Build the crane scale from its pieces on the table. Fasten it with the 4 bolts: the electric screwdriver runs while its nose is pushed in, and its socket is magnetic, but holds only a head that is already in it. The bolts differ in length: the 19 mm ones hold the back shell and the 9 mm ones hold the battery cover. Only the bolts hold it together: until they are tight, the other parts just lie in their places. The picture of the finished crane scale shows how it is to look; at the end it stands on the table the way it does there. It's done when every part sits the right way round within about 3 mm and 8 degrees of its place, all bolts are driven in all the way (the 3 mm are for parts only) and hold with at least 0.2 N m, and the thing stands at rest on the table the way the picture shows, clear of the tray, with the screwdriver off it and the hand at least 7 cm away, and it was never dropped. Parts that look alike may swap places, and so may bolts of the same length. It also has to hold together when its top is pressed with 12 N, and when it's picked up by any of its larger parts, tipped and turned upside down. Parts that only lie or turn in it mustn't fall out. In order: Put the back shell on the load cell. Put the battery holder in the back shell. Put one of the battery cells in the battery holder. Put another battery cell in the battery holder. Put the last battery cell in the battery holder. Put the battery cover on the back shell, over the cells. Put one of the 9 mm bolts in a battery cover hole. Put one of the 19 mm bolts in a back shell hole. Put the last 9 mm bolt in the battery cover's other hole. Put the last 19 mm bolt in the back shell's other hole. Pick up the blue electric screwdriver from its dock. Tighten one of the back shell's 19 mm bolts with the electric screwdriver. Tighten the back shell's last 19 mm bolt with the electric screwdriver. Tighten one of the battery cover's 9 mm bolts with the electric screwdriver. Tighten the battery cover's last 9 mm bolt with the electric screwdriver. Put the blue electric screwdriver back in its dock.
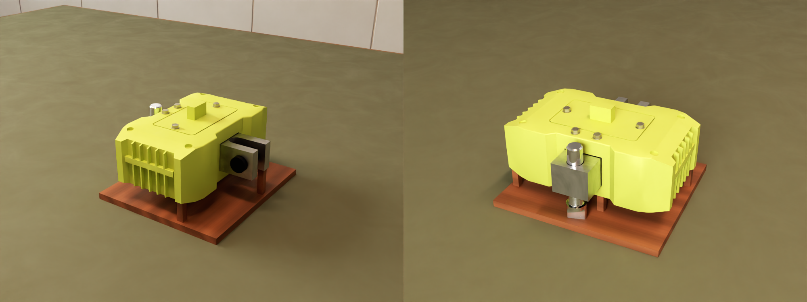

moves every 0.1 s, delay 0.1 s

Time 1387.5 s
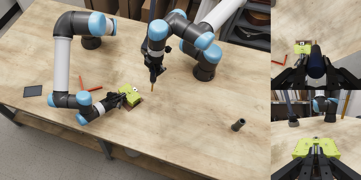C559 R480780415574522563565500424004 L515722417500600500565500424035

L448506516
L458510513
L473516508
L486518503
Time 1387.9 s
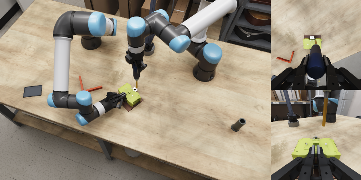C559 R480780415574522563565500424004 L496726424500600500565500424035

R500500500 L494517501
L498510500
hold
hold
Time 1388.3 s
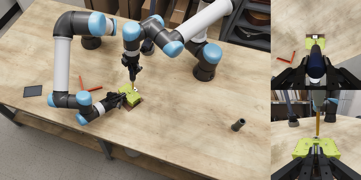C559 R480780415574522563565500424004 L494732425499600500565501424035

L500499499
hold
hold
hold
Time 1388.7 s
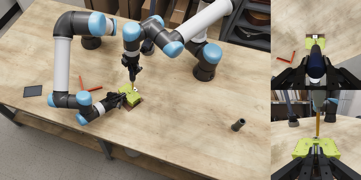C559 R480780415574522563565500424004 L494732424499600500565501424035

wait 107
L502500500
L504502499
L504504499
L502504500
L500504500
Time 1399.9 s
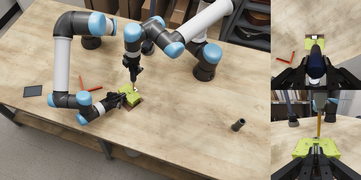C559 R480780415574522563565500424004 L495733424499600500565501424035

L500504500
L500504500
L500505500
hold
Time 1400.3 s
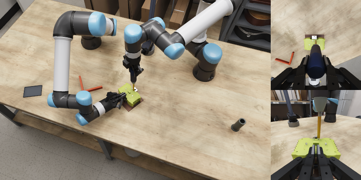C559 R480780415574522563565500424004 L495735424499600500565501424035

hold
hold
hold
L501503501
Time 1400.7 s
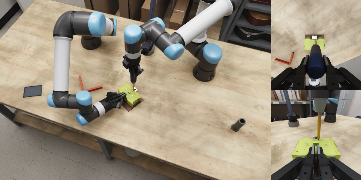C559 R480780415574522563565500424004 L495735424499600500565501424035

L501504500
hold
L500503500
hold
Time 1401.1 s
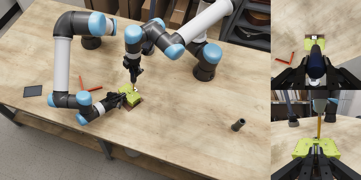C559 R480780415574522563565500424004 L495735424499600500565501424035

L500504501
hold
hold
hold
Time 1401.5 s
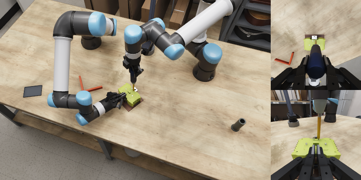C559 R480780415574522563565500424004 L495736424499600500565500424035

L500504500
hold
hold
hold
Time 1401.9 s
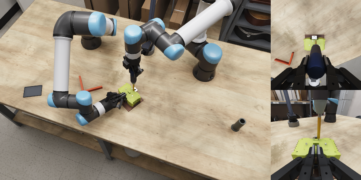C559 R480780415574522563565500424004 L495736424499600500565501424035

hold
hold
hold
L500504500
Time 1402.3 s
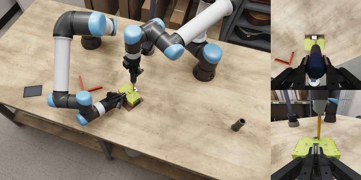C559 R480780415574522563565500424004 L495736424499600500565500424035

hold
hold
hold
hold
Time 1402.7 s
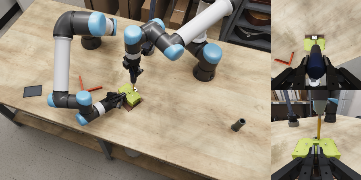C559 R480780415574522563565500424004 L495736424499600500565501424035

L501503501
hold
L500504500
L500504500
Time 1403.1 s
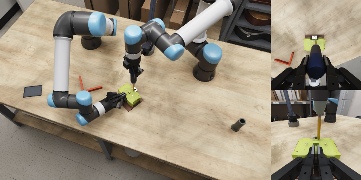C559 R480780415574522563565500424004 L495736424499600500565501424035

hold
hold
hold
L500504500
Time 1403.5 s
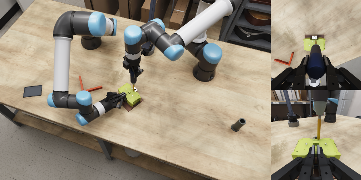C559 R480780415574522563565500424004 L495737424499600500565501424035

hold
hold
hold
L501504501
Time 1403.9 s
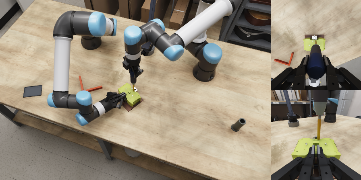C559 R480780415574522563565500424004 L495737424499600500565501424035

hold
hold
hold
hold
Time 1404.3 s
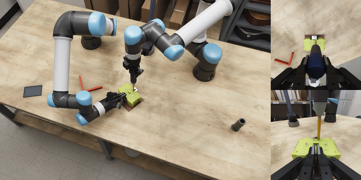C559 R480780415574522563565500424004 L495737424499600500565501424035

L500504500
hold
hold
hold
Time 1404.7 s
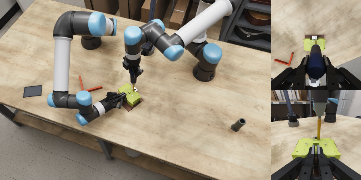C559 R480780415574522563565500424004 L495737424499600500565501424035

hold
L501504500
hold
hold
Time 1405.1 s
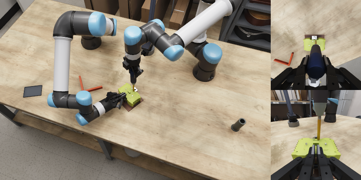C559 R480780415574522563565500424004 L495737424499600500565501424035

hold
L500504501
hold
hold
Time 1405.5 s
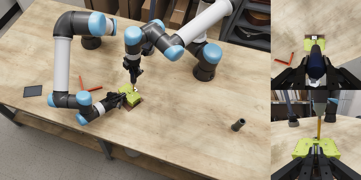C559 R480780415574522563565500424004 L495737424499600500565501424035

L501504500
hold
hold
hold
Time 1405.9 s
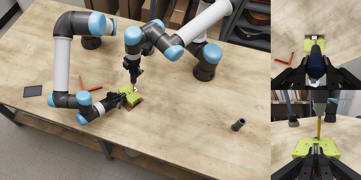C559 R480780415574522563565500424004 L495737424499600500565501424035

hold
hold
hold
hold
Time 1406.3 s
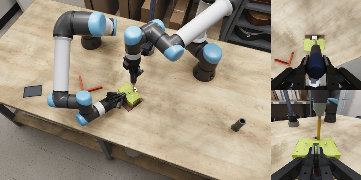C559 R480780415574522563565500424004 L495737424499600500565501424035

hold
hold
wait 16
R500502500
R501503500
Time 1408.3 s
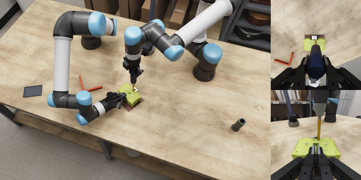C559 R480780415574522563565500424004 L495737424499600500565501424035

R501504500
R500504500
R499504500
R500504500
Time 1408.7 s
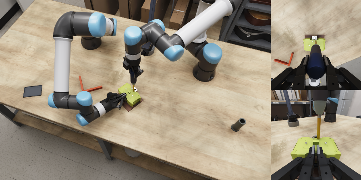C559 R480781415574522563565500424002 L495737424499600500565501424035

R500504500
R500504500499500500497
hold
hold
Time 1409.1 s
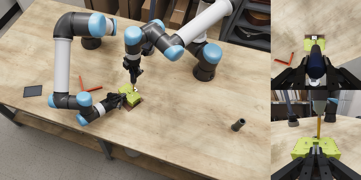C559 R480781415575522563565499424000 L495737424499600500565501424035

R500504500500500501500
hold
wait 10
L500502500
L500498501
